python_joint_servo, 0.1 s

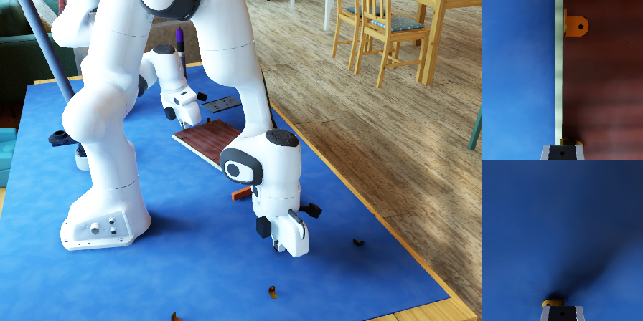R joints -25 22 -5 151 14 8 -52, 403 -587 21, 0 0 -100, 15 -99 0, 0. L joints 85 19 -31 163 13 -3 62, 320 115 37, 17 5 -98, 34 -94 1, 0. Camera 60 -1442 758, 25 84 -49, 96 -29 -2
right.servo_j([-0.436, 0.379, -0.094, 2.633, 0.248, 0.135, -0.916])
right.gripper.move(0.000)
left.servo_j([1.478, 0.324, -0.545, 2.853, 0.230, -0.047, 1.085])
left.gripper.move(0.000)

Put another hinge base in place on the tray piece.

right.servo_j([-0.437, 0.379, -0.093, 2.632, 0.248, 0.135, -0.917])
left.servo_j([1.453, 0.327, -0.524, 2.847, 0.227, -0.041, 1.082])
